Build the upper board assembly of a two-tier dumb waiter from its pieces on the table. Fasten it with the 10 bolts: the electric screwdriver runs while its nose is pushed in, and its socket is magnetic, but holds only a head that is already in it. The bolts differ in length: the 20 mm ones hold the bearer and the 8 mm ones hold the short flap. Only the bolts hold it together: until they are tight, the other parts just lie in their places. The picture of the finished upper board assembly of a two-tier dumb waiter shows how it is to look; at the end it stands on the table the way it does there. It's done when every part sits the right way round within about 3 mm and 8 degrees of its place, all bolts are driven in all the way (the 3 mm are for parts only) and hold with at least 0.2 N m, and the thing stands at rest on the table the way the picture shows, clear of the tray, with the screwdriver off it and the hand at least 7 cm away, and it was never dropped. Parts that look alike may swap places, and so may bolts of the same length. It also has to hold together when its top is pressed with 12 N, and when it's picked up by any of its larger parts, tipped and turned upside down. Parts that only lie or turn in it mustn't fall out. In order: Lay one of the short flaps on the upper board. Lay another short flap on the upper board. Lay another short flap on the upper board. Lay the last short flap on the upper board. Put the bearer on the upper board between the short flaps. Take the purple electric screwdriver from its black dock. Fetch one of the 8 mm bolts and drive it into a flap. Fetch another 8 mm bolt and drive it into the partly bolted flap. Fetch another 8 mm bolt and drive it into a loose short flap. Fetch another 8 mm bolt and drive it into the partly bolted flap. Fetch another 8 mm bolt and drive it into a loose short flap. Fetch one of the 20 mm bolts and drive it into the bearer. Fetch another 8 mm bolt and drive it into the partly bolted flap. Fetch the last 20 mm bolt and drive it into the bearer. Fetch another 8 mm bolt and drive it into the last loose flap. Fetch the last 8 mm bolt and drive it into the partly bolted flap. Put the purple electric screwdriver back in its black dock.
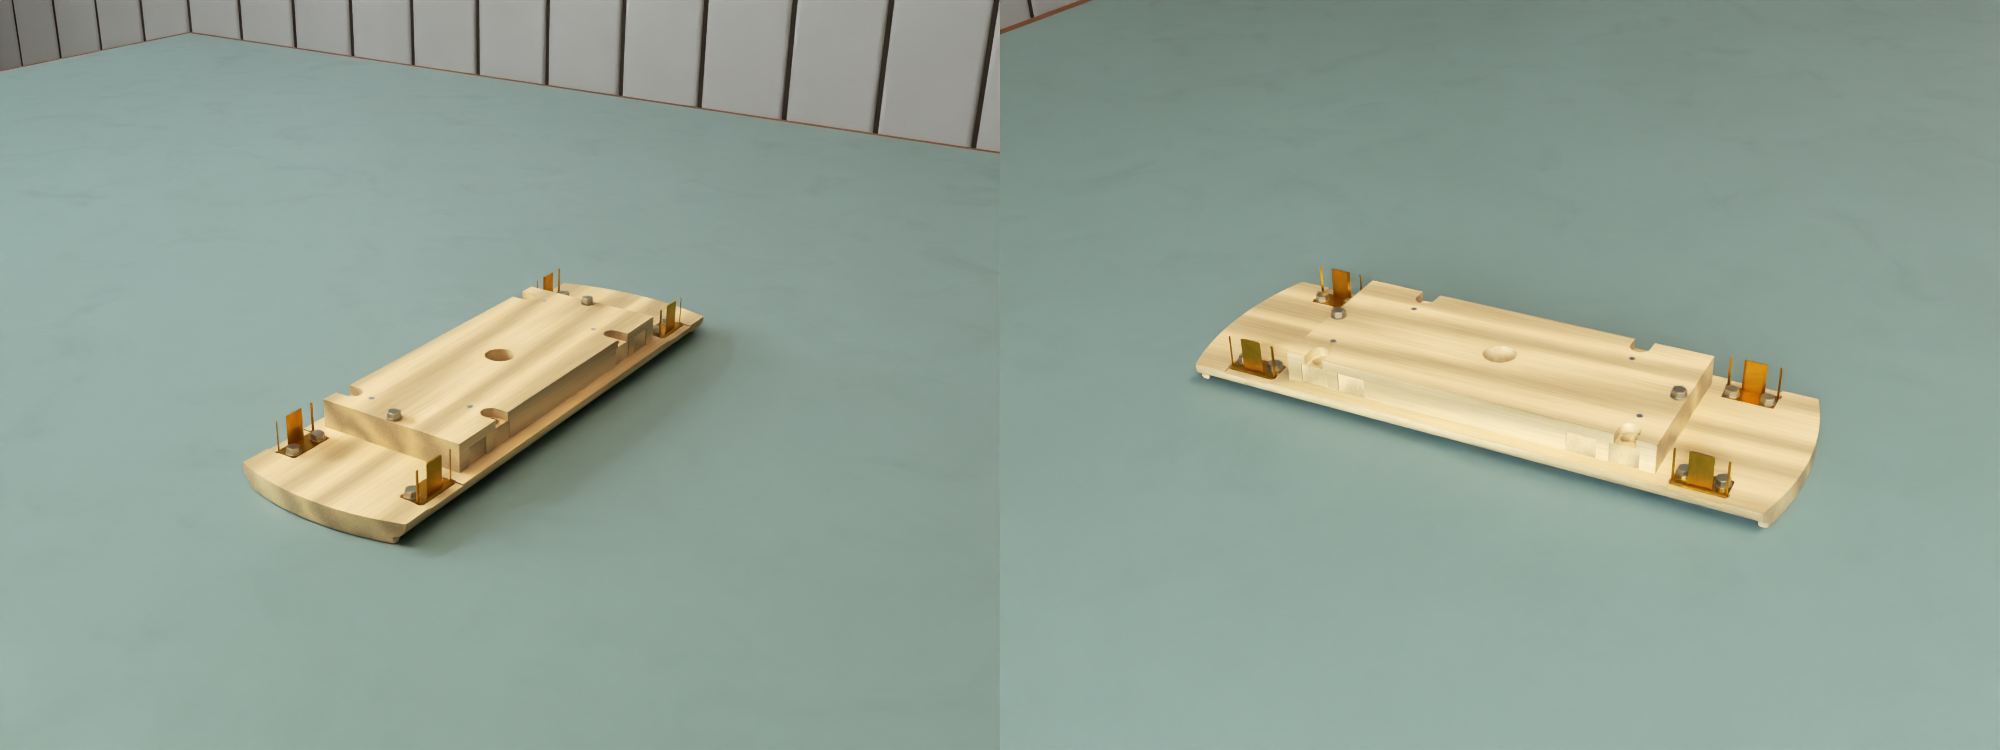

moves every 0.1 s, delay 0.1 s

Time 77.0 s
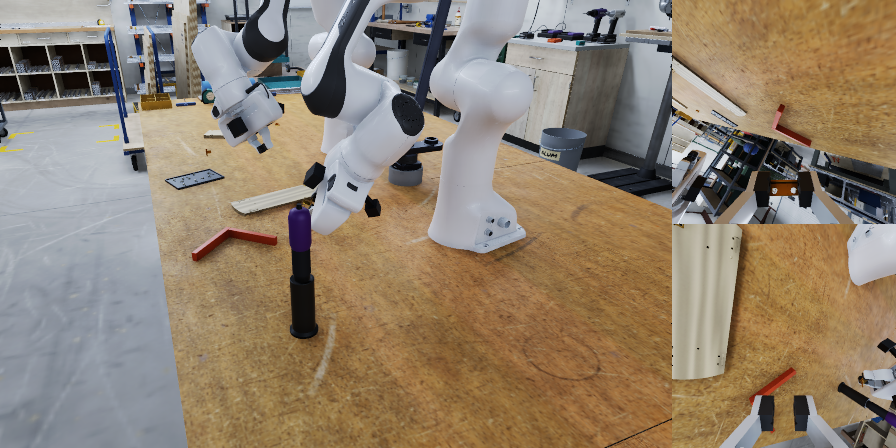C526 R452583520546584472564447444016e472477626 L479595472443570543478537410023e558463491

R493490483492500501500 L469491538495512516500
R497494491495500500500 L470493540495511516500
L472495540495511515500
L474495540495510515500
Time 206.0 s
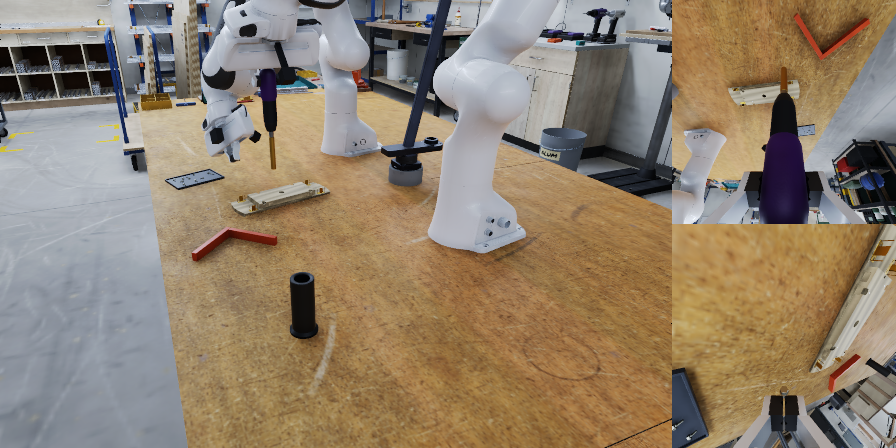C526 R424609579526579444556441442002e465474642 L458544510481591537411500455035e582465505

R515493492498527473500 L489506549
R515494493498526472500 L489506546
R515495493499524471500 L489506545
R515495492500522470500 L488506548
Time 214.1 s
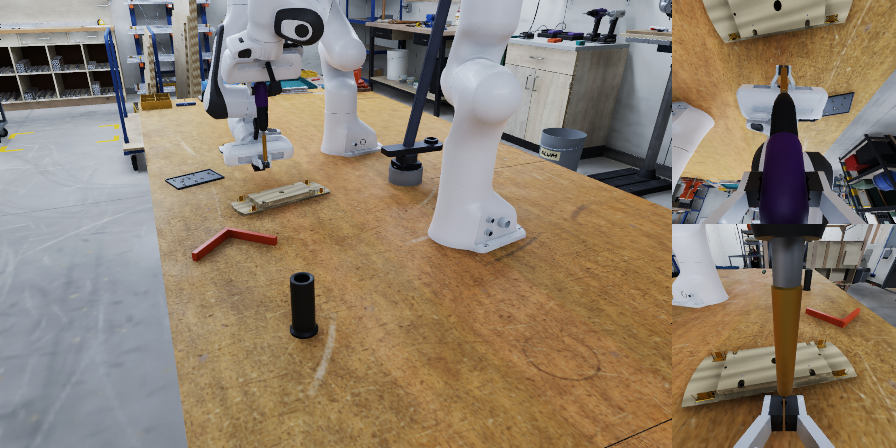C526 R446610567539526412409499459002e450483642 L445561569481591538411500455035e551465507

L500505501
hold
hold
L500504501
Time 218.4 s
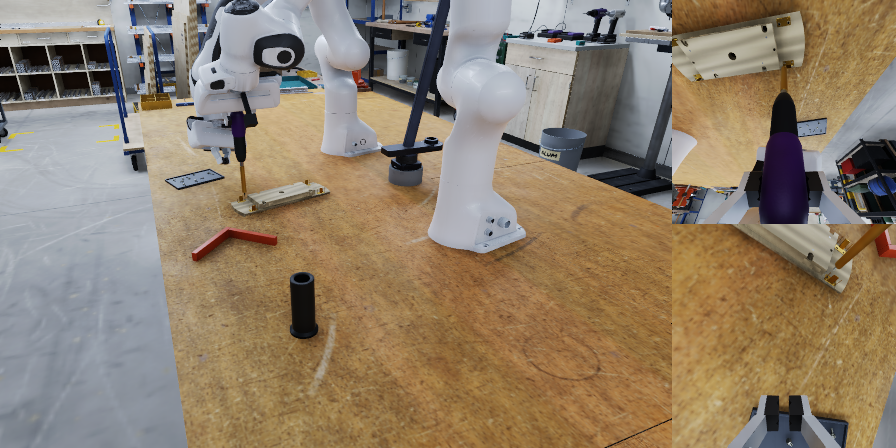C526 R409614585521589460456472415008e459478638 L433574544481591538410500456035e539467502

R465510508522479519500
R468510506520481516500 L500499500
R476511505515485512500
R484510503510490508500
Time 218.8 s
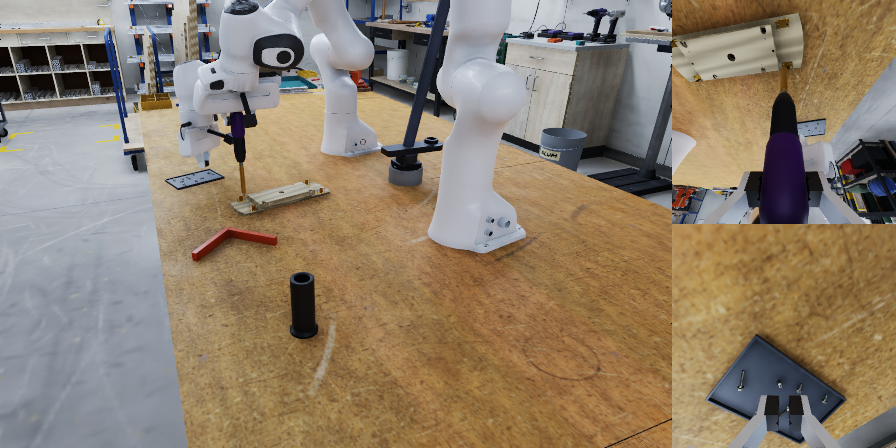C526 R394618589504600493489494401008e459483629 L433574544481591538410500455035e539467502

R492509502506495504500
R497507500
hold
hold
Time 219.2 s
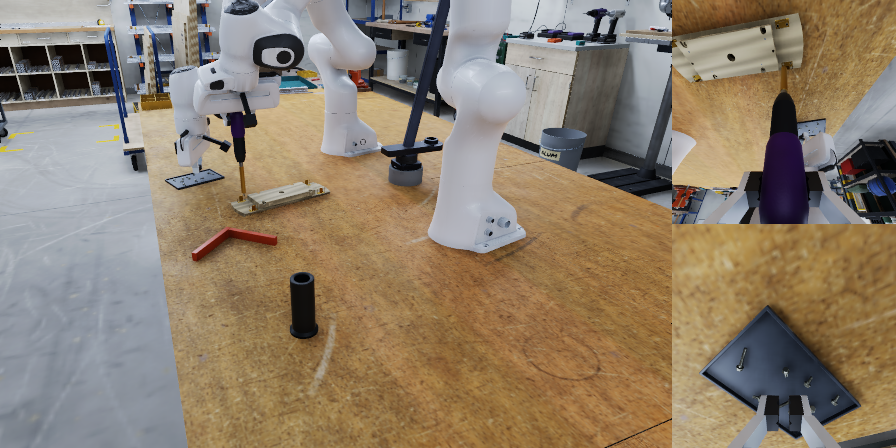C526 R391622590500600501496501400008e458485626 L433574544481591538410500455035e539467502

hold
hold
hold
hold
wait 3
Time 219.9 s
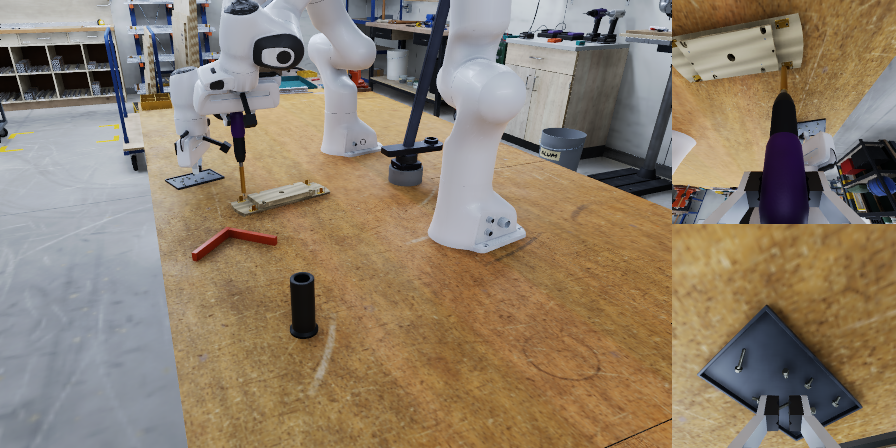C526 R391622590500600501496501400008e458485626 L433574544481591538410500455035e539467502

hold
hold
hold
hold
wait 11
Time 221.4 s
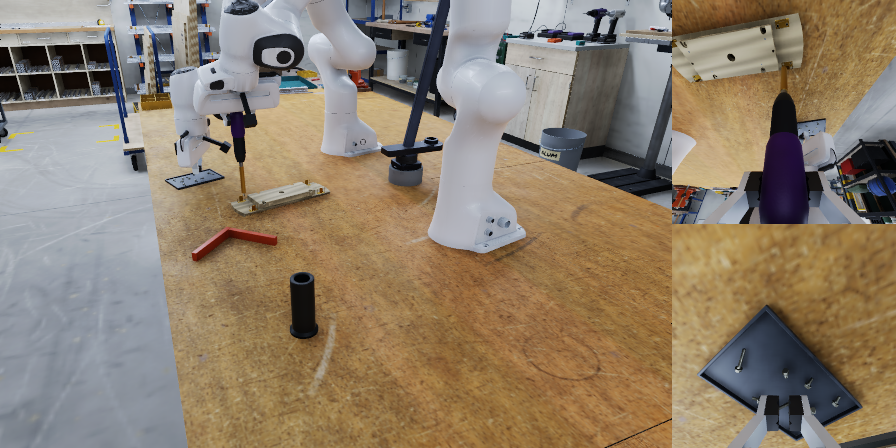C526 R391622590500600501496501400008e458485626 L433574544481591538410500455035e539467502

hold
hold
hold
hold
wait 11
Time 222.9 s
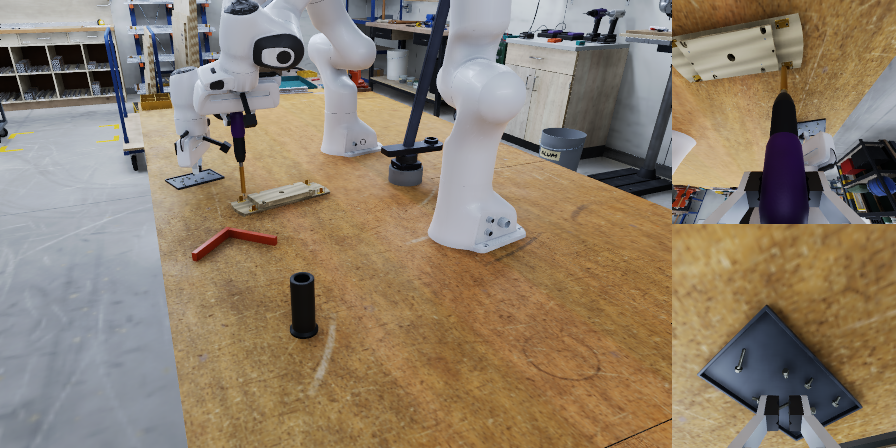C526 R391622590500600501496501400008e458485626 L433574544481591538410500455035e539467502

hold
hold
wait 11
R500501500 L500500500
R500504499500501500500 L500502500
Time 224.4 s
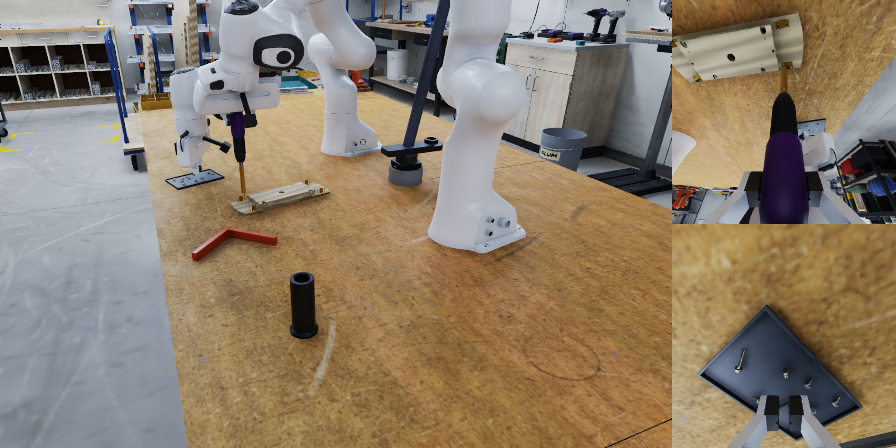C526 R391622590500600501496501400008e458485625 L433574544481591538410500455035e539467502

R501507499500502500500 L500504500
R501508499500502500500 L501505501
R500508500500502500500e499505493 L501504501
R500507500 L500504500
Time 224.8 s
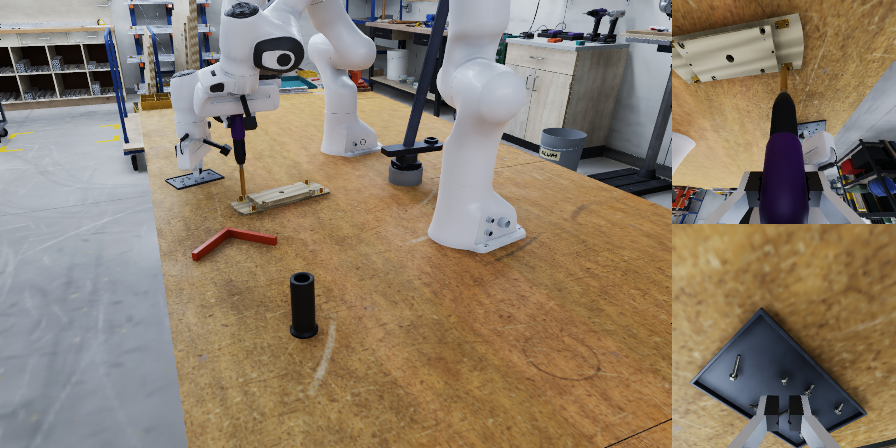C526 R391625589500600500493500400008e457487623 L433576544481591538410500455035e538468502

R500505500 L499503500
R500504500 L500502500
L500501501
R500501499 L501501501
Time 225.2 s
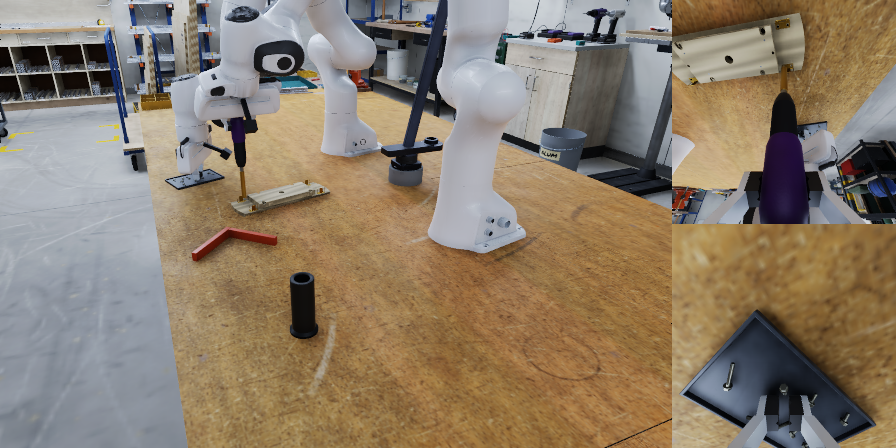C526 R391627589500600500493500400008e457488622 L433577544481591538411500455035e536468502

L501501501
R500501499 L499500500
hold
L499500499
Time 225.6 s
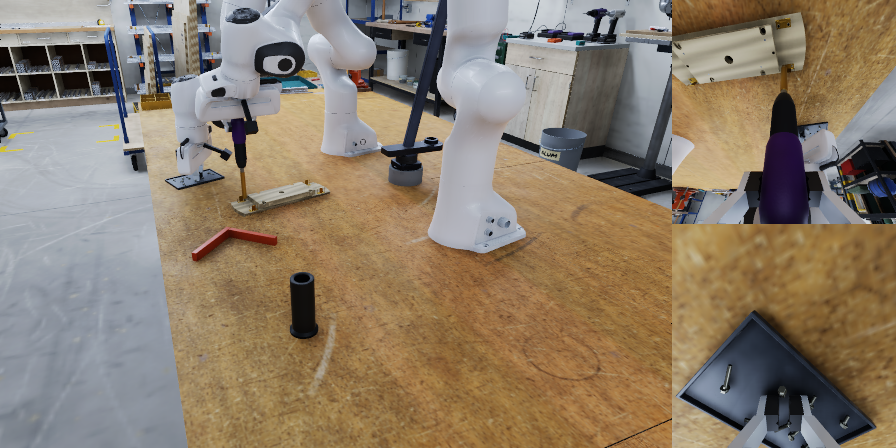C526 R391627589500600500493500400008e456489622 L433578544481591538410500455035e536468502

L500500498
L501500498
R500500500500500500492 L502499499
L502499501
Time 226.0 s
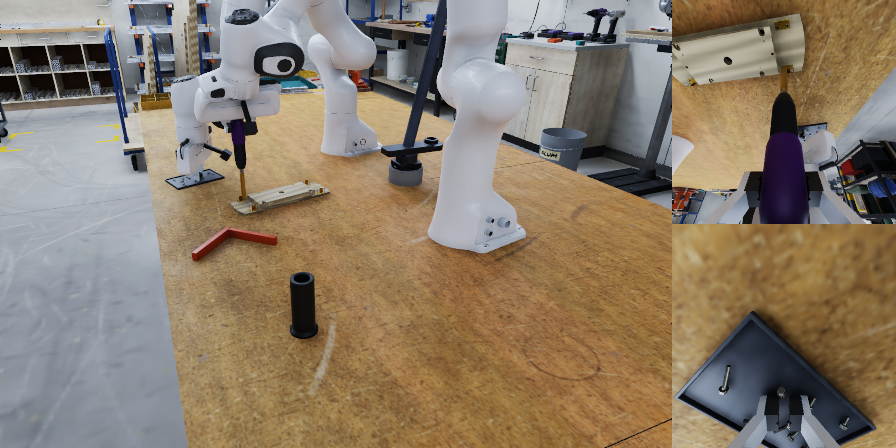C526 R391627589500600500493500400008e456489622 L433578544481591538410500455035e536468502

L500500501
hold
L499500499
hold
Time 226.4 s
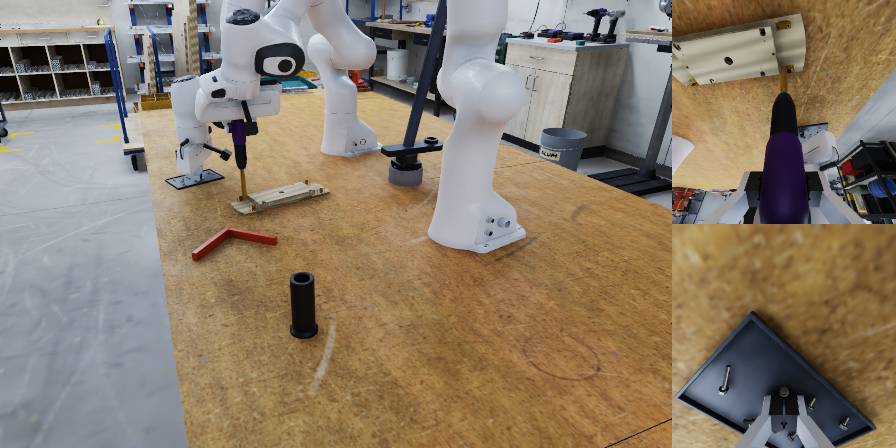C526 R391627589500600500493500400002e456489622 L433578544481591538410500455035e536468502

hold
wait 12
R500499500
R500496500
R500491500 L500500500
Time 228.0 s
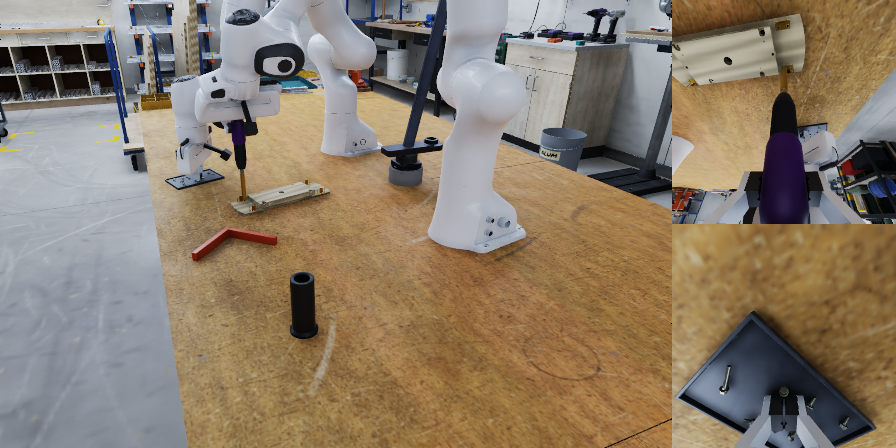C526 R391627589500600500493500400002e457488622 L433578544481591538410500455035e536469502

R500488500
R500490501 L500501500
R500493501
hold
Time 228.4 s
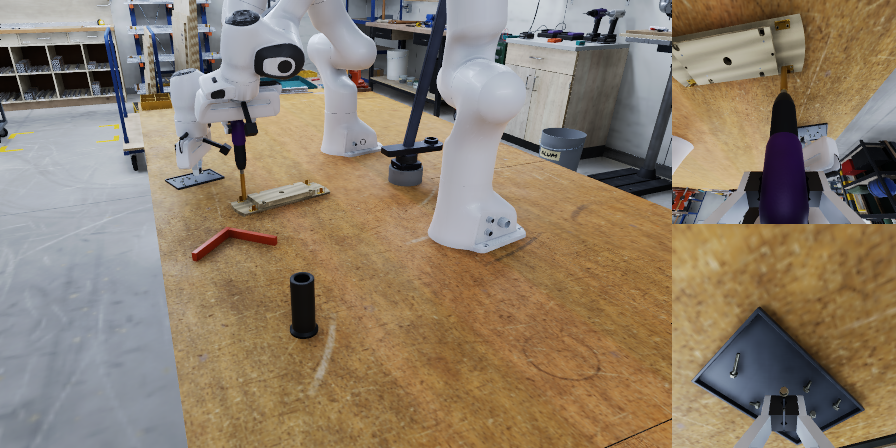C526 R391622589500600500492500400002e459486624 L433579544481591538410500455035e536469502

hold
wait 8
L501500500
L501499500
L500498500
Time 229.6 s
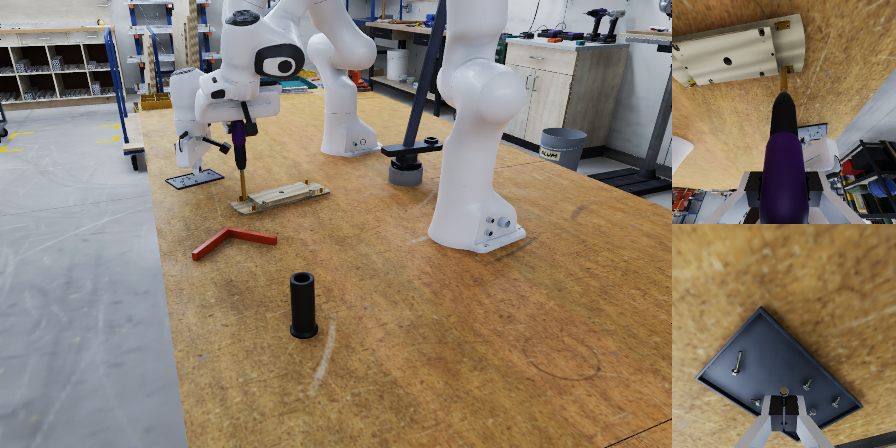C526 R391622589500600500493500400002e459486624 L434579544481591538410500455035e536469502

hold
hold
L500499499
hold
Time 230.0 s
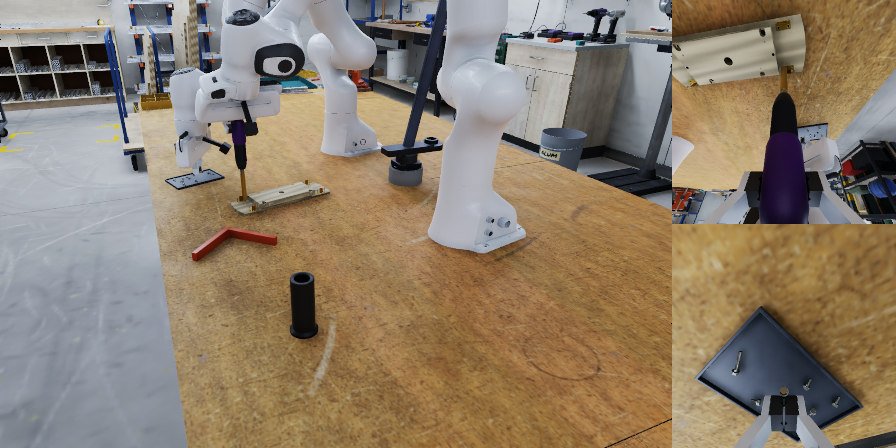C526 R391622589500600500493500400002e459486624 L433578544481591538410500455035e536469502

L501500501
L501499502
L499499502
hold
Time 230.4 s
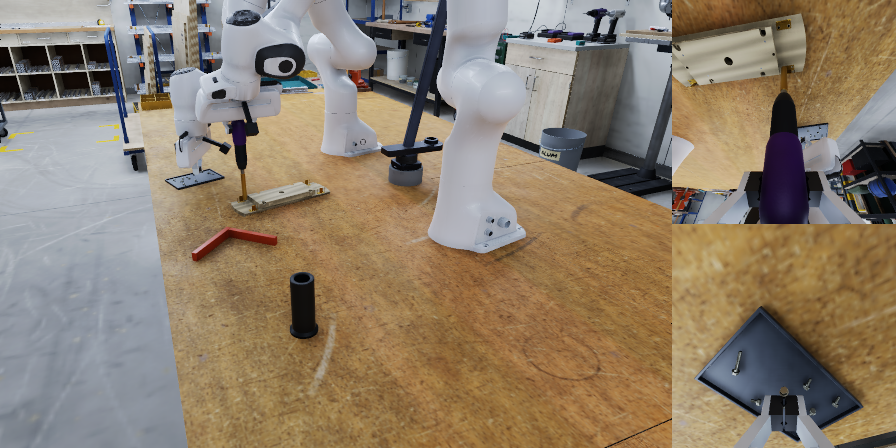C526 R391622589500600500493500400002e459486624 L434578544481591538411500455035e536469502

L498499500
L499499499
L499499498
L500500497
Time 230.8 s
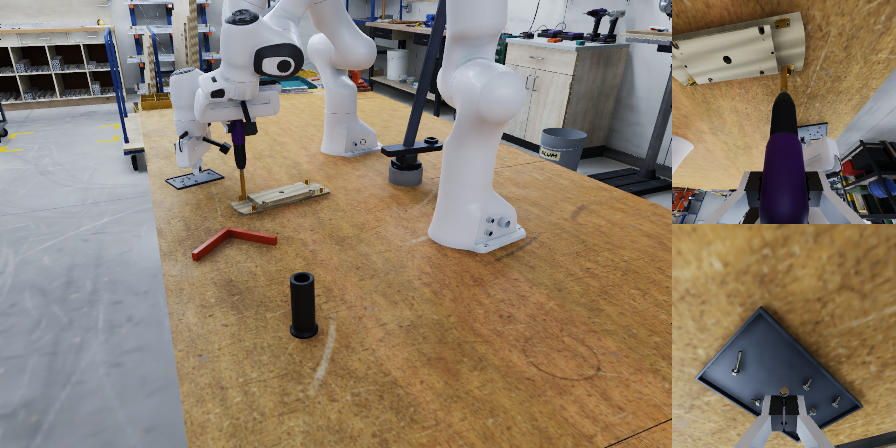C526 R391622589500600500493500400002e459486624 L433579544481591538410500455035e535469502

L501500498
L502500499
hold
L501500501
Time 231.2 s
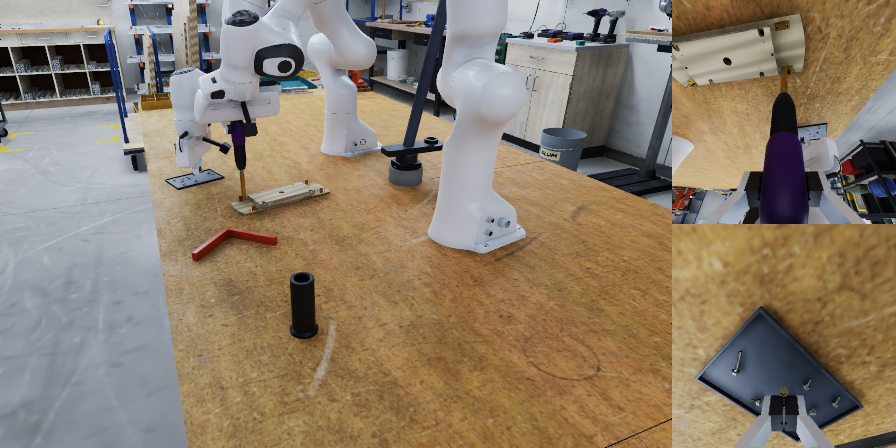C526 R391622589500600500493500400002e459486624 L433579544481590538410500455035e536469502

L500500501
hold
hold
hold
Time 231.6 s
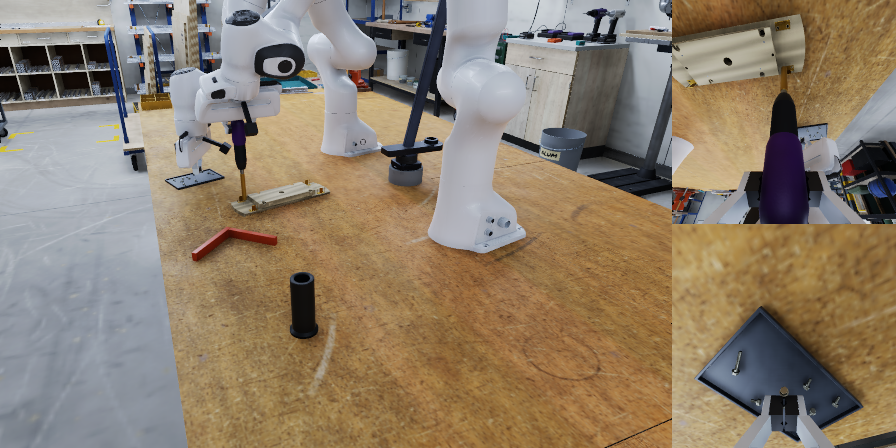C526 R391622589500600500493500400002e459486624 L433579544481591538410500455035e536469502

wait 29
R501498500
R501496499
R504492497498503500500
R510489494495506499500
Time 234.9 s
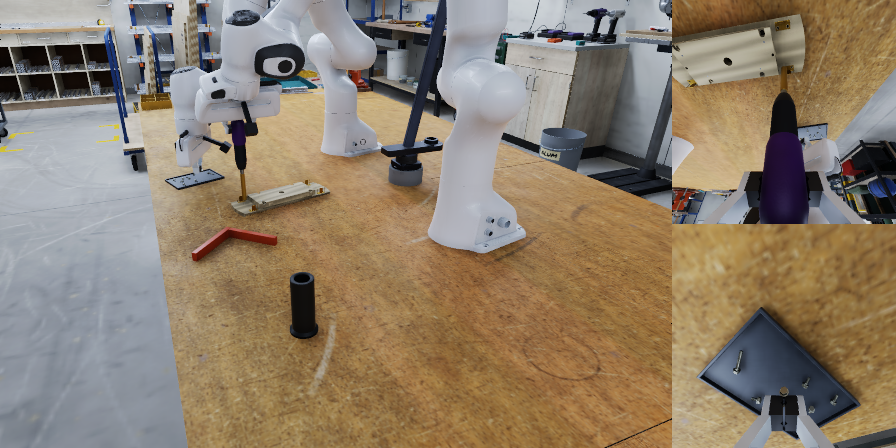C526 R392620589500600499491499400002e460484625 L433579544481591538410500455035e536469502

R518488488492511497500
R526490482489515495500
R533490478486519493500
R539489477483523490500
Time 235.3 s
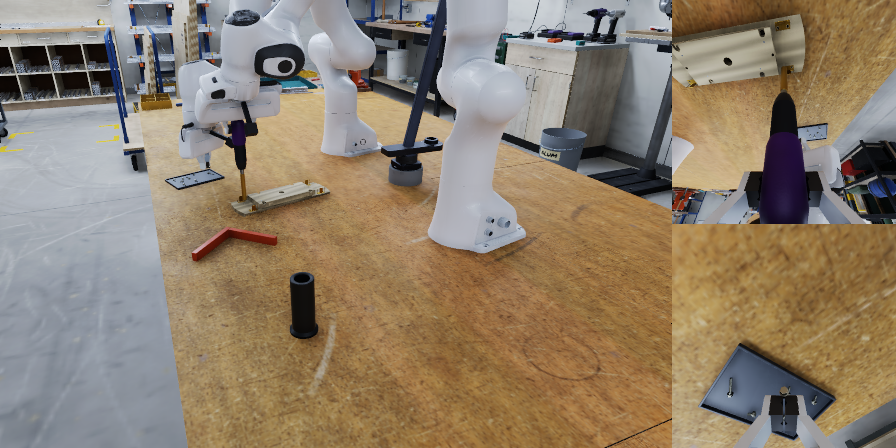C526 R402616582504598483469485406002e463479630 L433579544481591538410500455035e536469502

R542491474482524488500
R543494471482524486500
R545497471483524483500
R546498473482523481500
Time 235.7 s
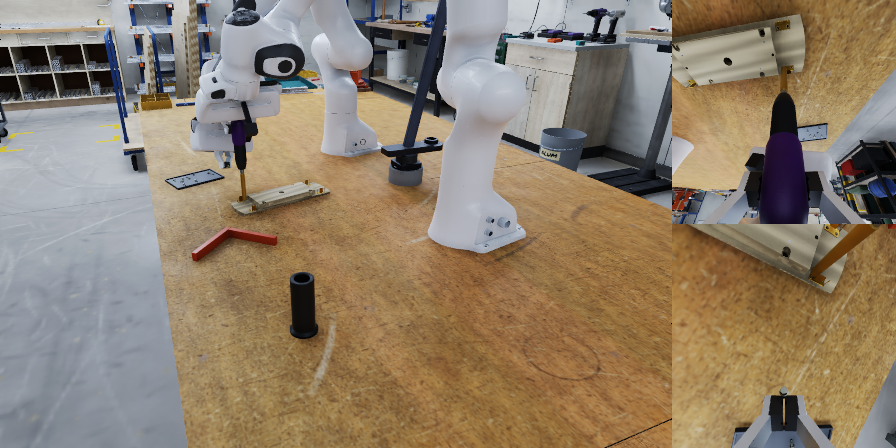C526 R421613570509589455433472431002e464477634 L433579544481591538410500455035e536469502

R547500473482522479500
R548502471482521477500
R545504471484519477500
R540506474485516479500
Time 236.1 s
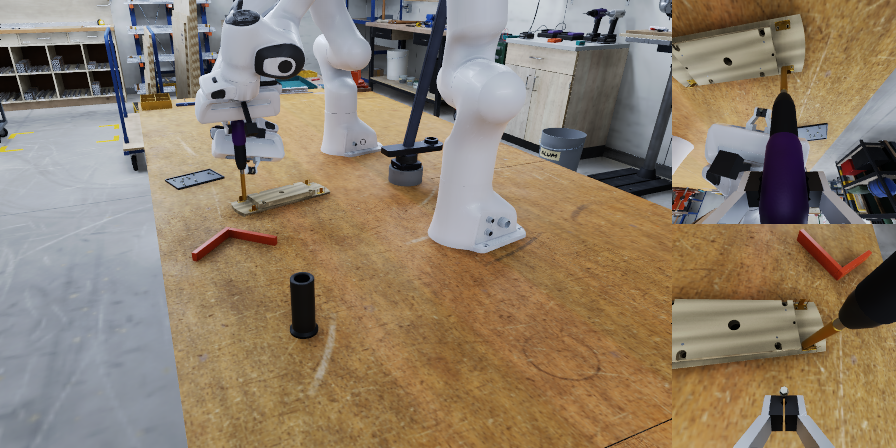C526 R441613558515570430408483464002e463478633 L433579544481591538410500455035e536469502

R532507480487512482500
R523508486490508486500
R514508492494505491500
R507507496497502496500
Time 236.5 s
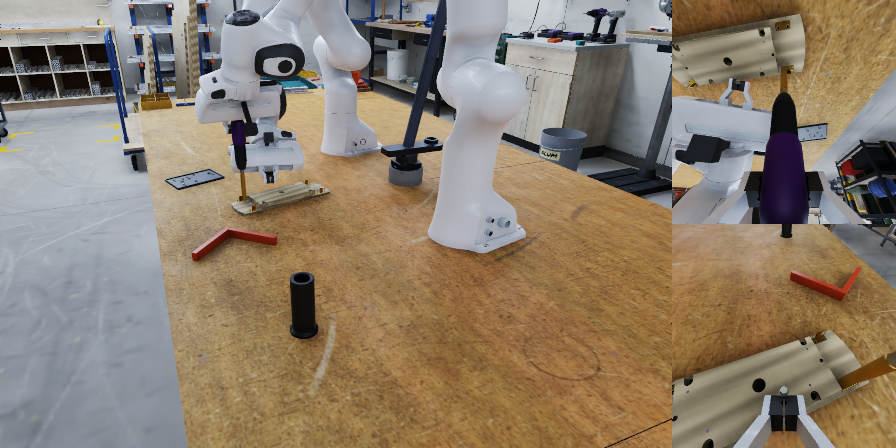C526 R452617551517556419402499479002e458482630 L433579544481591538410500455035e536469502

hold
R500501500
hold
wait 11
R499502500 L500501500
